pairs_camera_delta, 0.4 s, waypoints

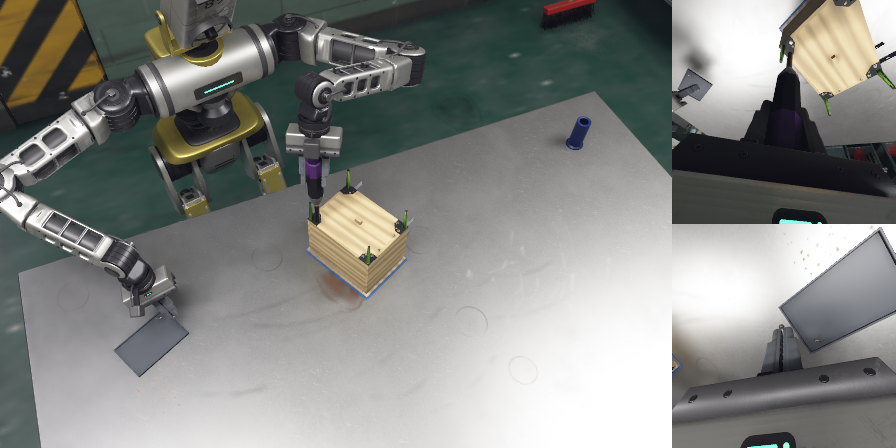R -379 203 1475, 33 62 71, -88 47 0, 2. L -47 -96 1377, -2 80 60, 99 9 -9, 34. Base. Camera 2148, -1 -57 -82

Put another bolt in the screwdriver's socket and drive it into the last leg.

R: position x=+41 y=-18 z=-8 rotation rx=-5.7 ry=+2.5 rz=-15.5 grip=-1 | L: position x=+0 y=+2 z=+3 rotation rx=+0.3 ry=-0.1 rz=+0.1 grip=-10 | base forward=+0 left=+0 turn_left=+0.0
